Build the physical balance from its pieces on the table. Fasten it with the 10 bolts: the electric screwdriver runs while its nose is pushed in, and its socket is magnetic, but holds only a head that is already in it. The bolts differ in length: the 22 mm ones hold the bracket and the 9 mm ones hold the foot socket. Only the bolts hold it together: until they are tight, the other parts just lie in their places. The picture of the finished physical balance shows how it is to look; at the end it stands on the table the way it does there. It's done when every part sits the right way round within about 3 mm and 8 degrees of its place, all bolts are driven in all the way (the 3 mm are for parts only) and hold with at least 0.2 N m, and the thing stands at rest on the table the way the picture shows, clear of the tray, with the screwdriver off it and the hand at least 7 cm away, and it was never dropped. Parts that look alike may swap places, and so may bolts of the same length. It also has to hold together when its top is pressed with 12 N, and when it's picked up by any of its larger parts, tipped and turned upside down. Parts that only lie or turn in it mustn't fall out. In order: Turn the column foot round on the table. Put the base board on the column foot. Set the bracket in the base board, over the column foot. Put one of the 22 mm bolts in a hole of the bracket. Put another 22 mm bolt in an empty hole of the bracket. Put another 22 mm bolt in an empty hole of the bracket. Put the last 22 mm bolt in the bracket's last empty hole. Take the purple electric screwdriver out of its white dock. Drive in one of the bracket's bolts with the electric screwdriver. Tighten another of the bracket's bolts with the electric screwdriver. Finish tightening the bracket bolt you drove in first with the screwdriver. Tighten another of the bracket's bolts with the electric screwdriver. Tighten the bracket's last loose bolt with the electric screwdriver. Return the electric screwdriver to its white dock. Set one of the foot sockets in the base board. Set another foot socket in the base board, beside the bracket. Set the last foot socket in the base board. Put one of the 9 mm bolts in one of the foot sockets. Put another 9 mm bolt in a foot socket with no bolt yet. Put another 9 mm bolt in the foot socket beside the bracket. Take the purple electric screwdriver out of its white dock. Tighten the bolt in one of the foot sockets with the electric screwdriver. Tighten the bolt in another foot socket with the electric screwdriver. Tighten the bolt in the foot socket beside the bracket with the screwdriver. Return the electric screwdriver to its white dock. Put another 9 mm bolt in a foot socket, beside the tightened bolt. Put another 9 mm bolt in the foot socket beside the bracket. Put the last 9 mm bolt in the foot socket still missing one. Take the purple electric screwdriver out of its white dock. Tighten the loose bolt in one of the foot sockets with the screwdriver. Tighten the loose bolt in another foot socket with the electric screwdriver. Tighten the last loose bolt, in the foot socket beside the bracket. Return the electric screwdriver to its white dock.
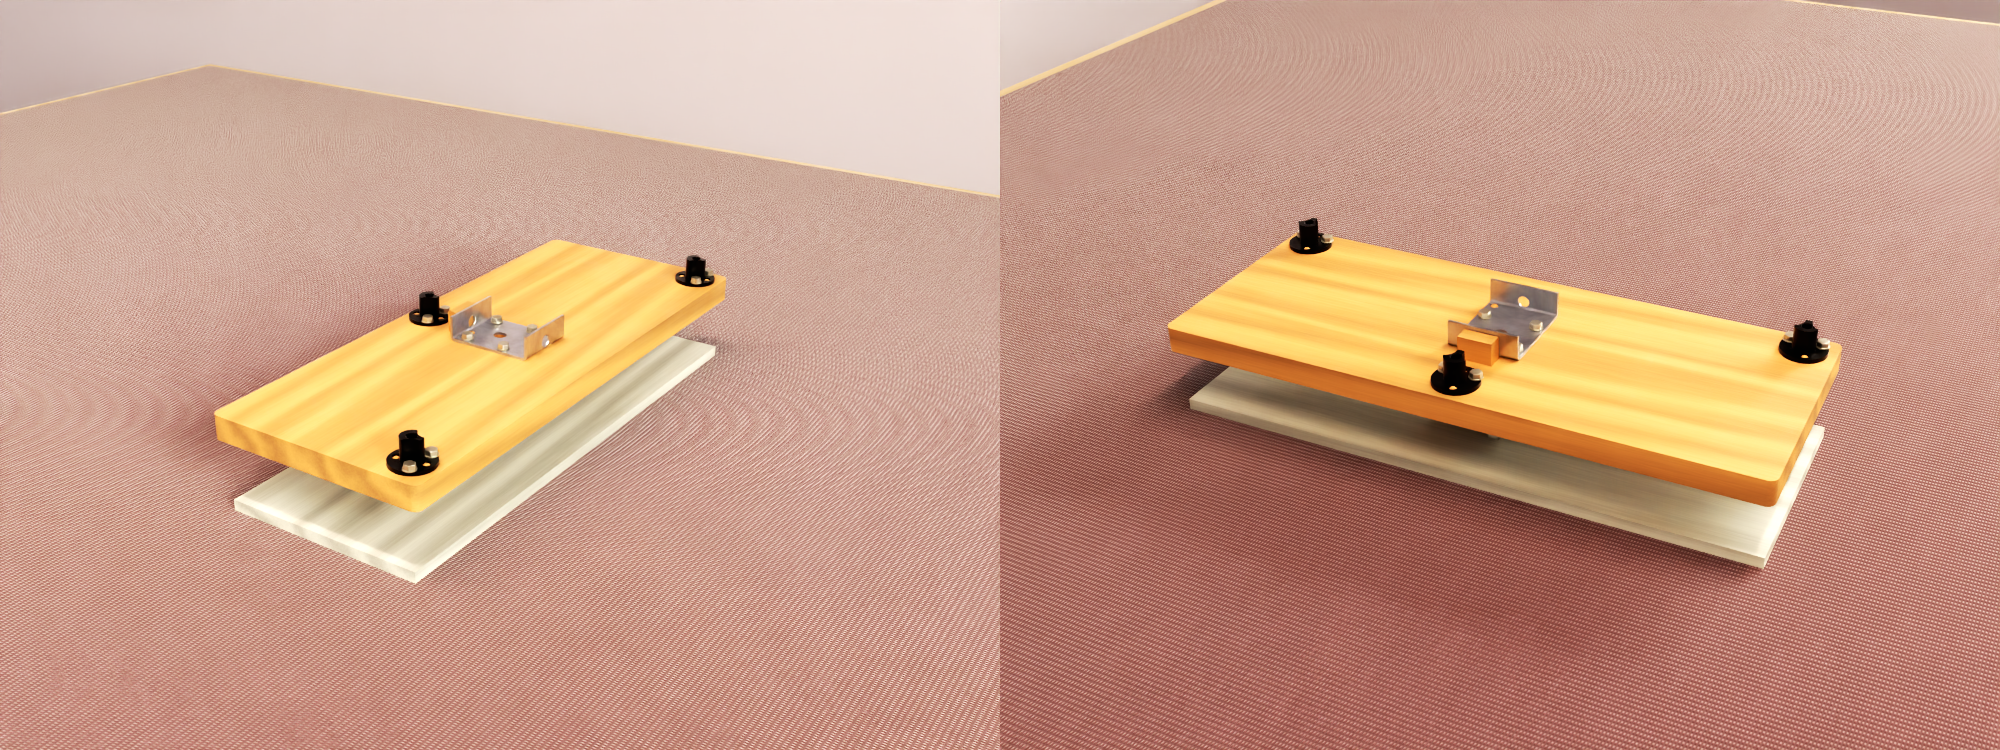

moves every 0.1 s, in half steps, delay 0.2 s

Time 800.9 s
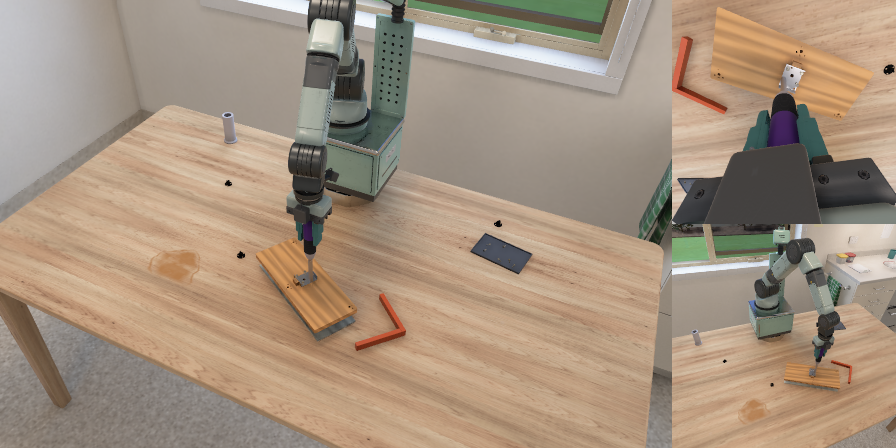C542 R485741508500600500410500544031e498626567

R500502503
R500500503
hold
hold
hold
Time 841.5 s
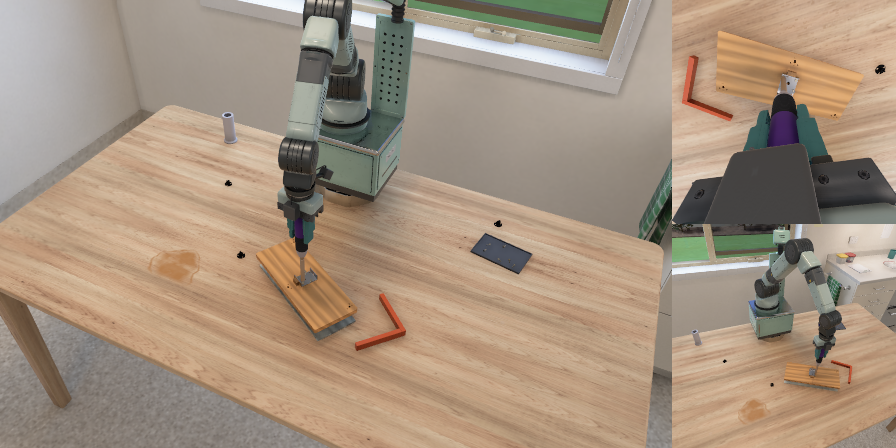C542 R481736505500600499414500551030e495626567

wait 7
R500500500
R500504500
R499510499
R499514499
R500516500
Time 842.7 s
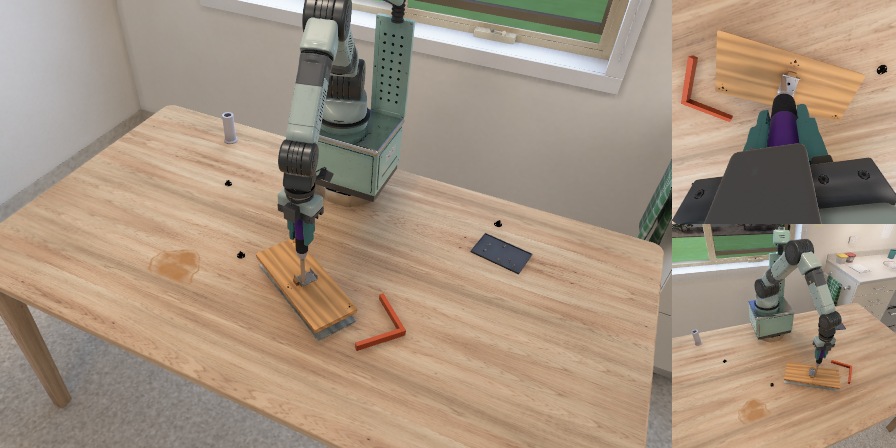C542 R481738505500600499414500551030e495627567

R501514501
R499512501
R500512503
hold
hold
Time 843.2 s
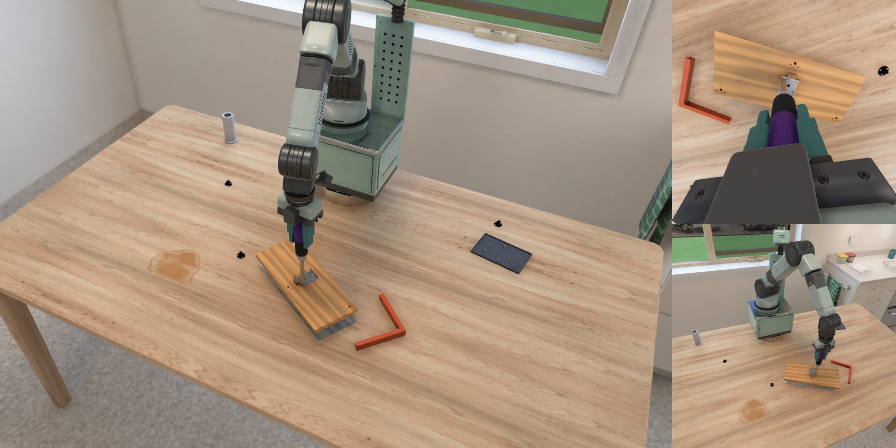C542 R480739505500600500414500551030e495628565

R500510500
hold
hold
hold
hold
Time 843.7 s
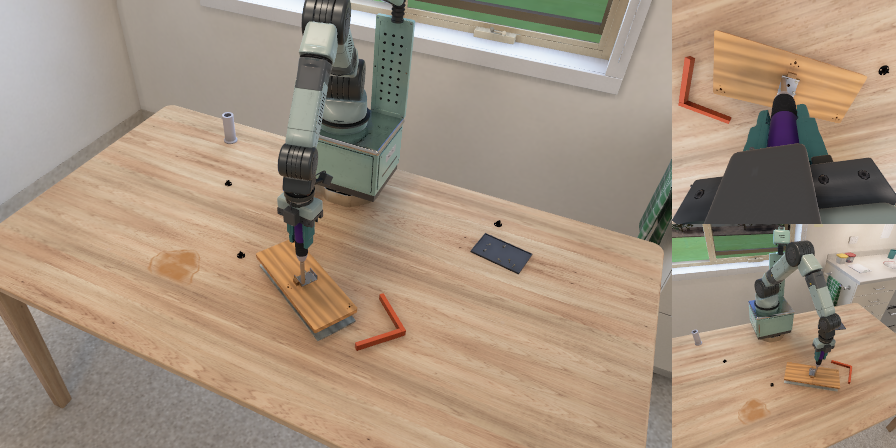C542 R481740505500600500414500551030e495628565

hold
hold
hold
hold
hold
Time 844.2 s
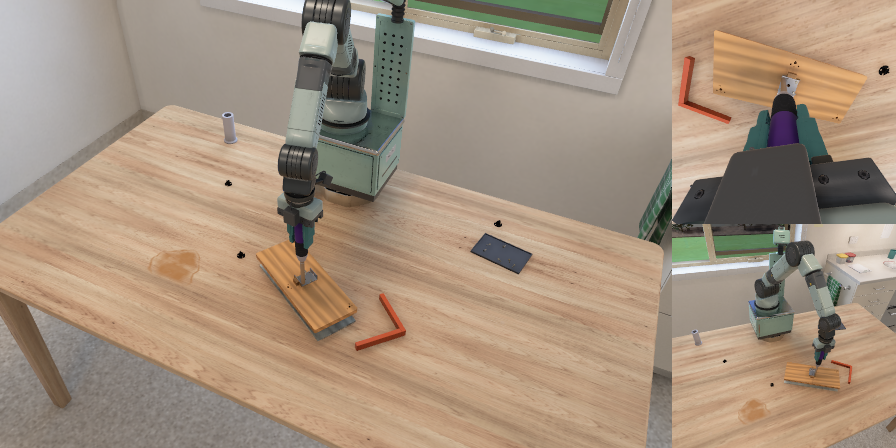C542 R481740505500600500414500551030e495628565

hold
hold
hold
hold
R500508500
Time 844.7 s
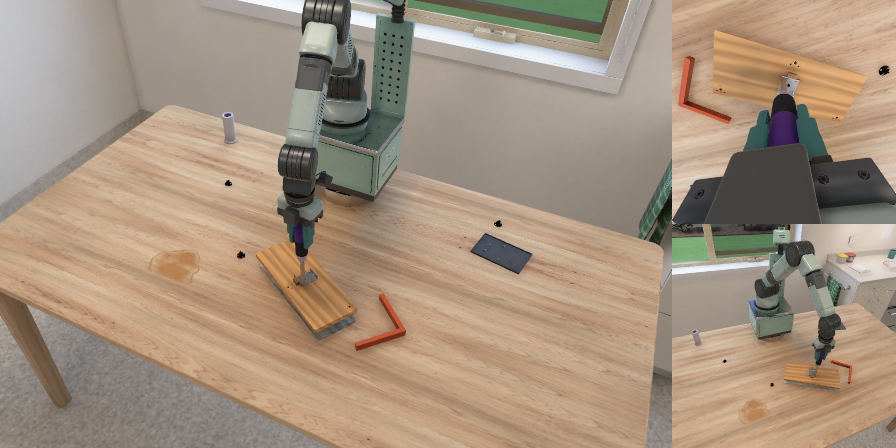C542 R481740505500600500414500551030e495628565

R500510500
hold
hold
hold
hold
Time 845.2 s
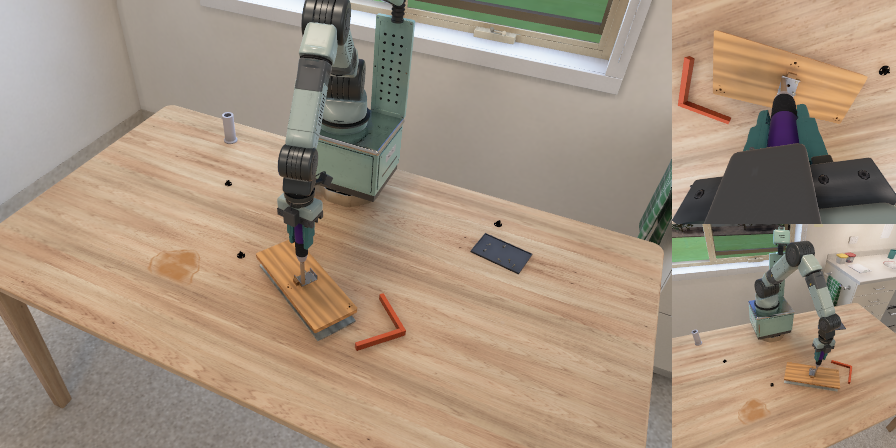C542 R481740505500600500414500551030e495628565

hold
R500510500
hold
hold
hold
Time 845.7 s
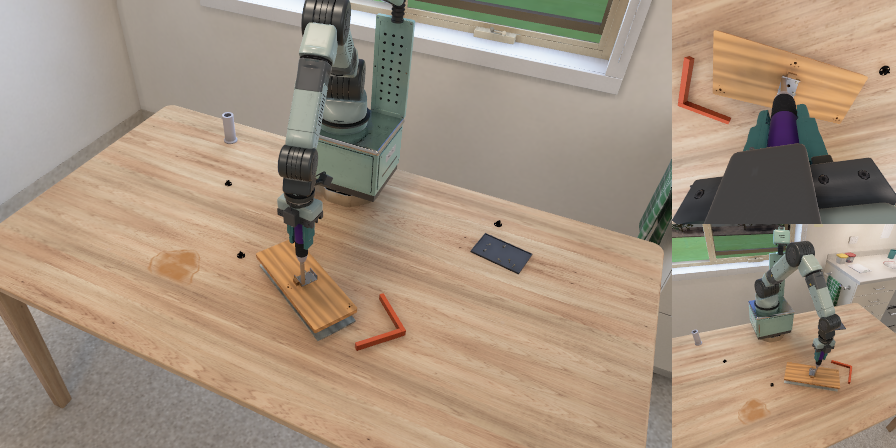C542 R481740505500600500414500551030e495628565

hold
hold
hold
hold
hold
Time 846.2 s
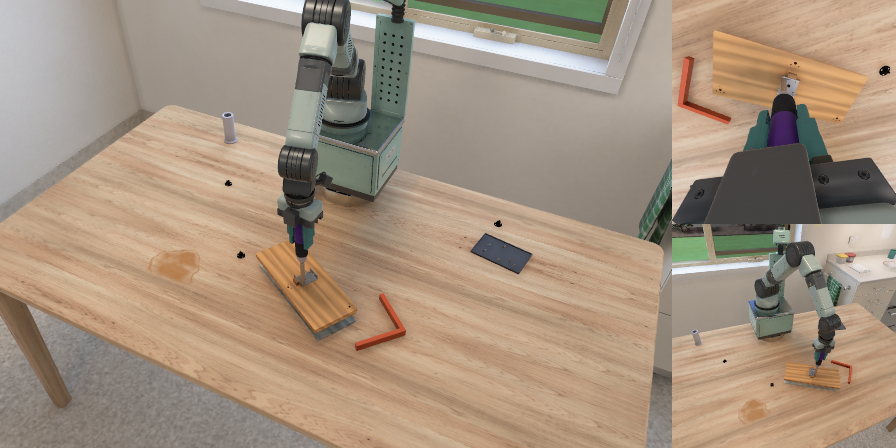C542 R481740505500600500414500551030e495628565

hold
R500510500
hold
R500508500
hold
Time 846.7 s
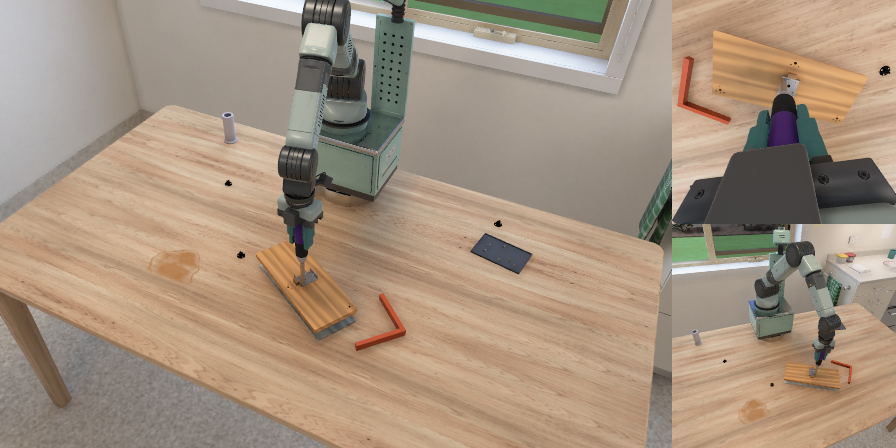C542 R481741505500600500414500551030e495628565

hold
hold
R500510500
hold
R500508500
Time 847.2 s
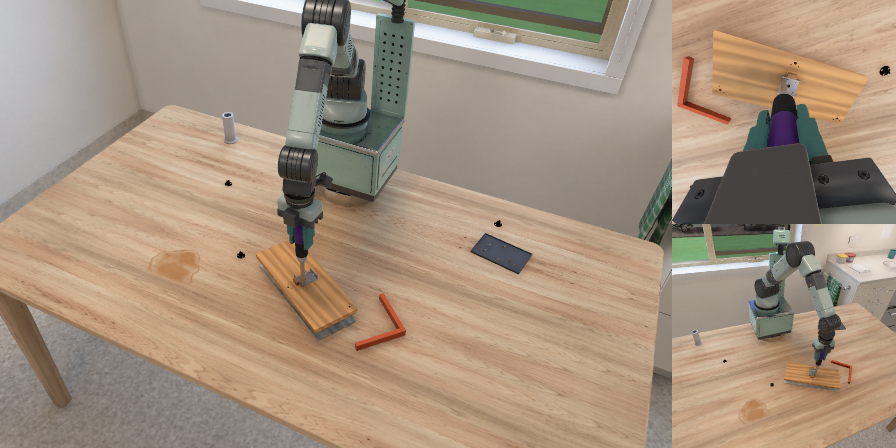C542 R480741505500600500414500551030e495629565

hold
hold
hold
R500508500
R500510500
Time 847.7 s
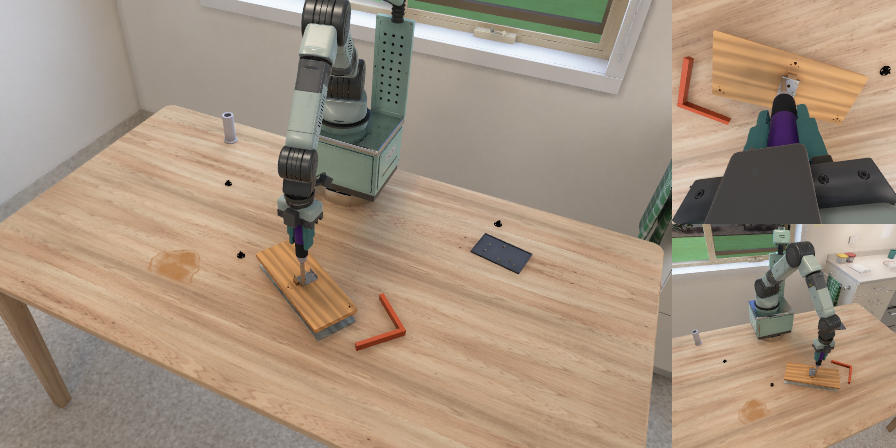C542 R480741505500600500414500551030e495629565

hold
hold
hold
hold
hold
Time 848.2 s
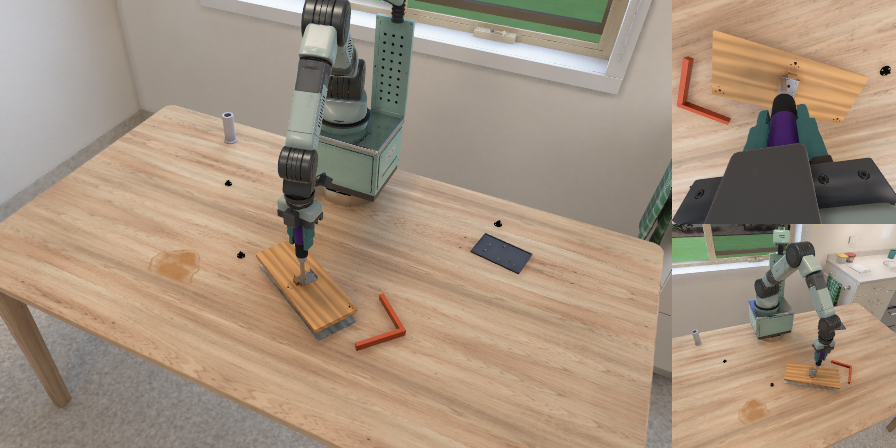C542 R480741505500600500414500551030e495629565

hold
hold
hold
hold
R500508500
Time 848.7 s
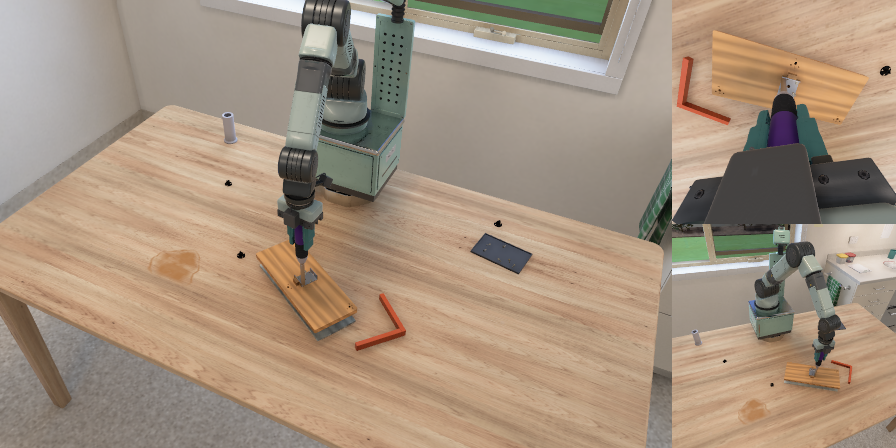C542 R481741505500600500414500551030e495629564

hold
hold
R500508500
hold
hold
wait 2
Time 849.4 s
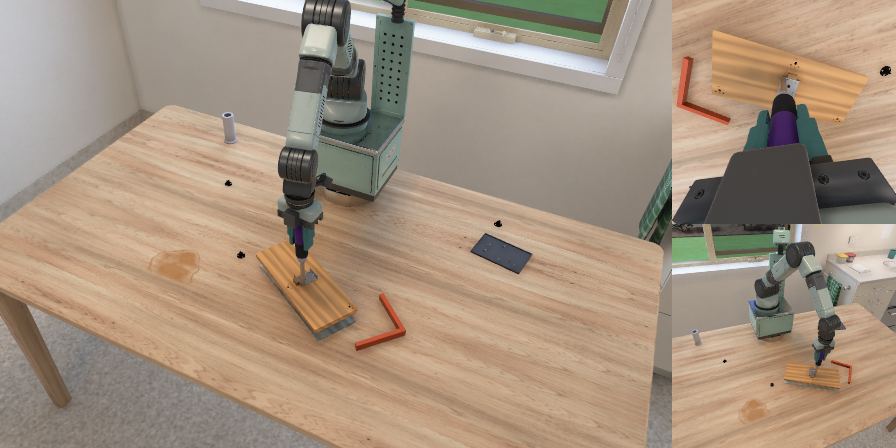C542 R481741505500600500414500551030e495629564

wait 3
R500504500
R503502500500500503500
R508500497502500507500
R517502494503500514500
R525502488508500521500
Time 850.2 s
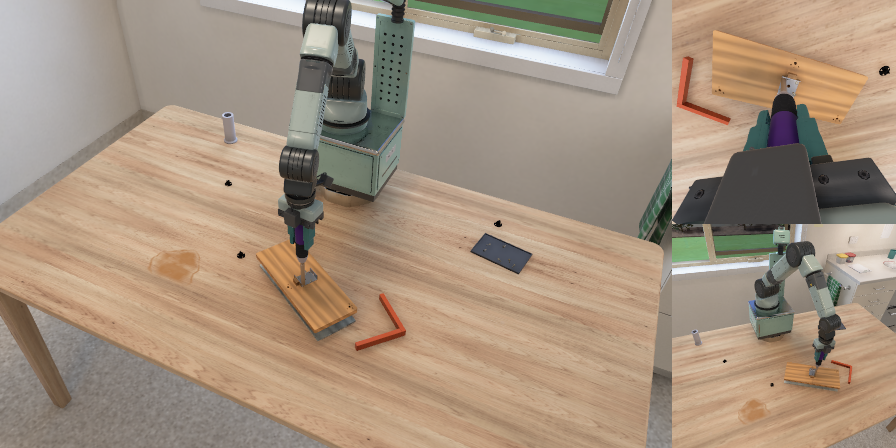C542 R481741505499600500414499551030e495629565

R530506484510500525500
R533510484510500528500
R535510486510500528500
R535512486510500528500
R531514487508500527500
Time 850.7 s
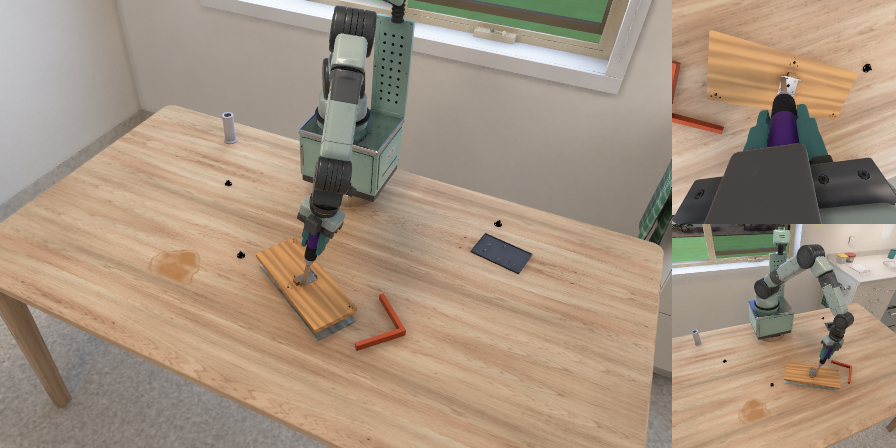C542 R488741501478597509417477550030e509633560

R525514490510500522500
R517510491506500517500
R510504495503500511500
R506498497
R501490499
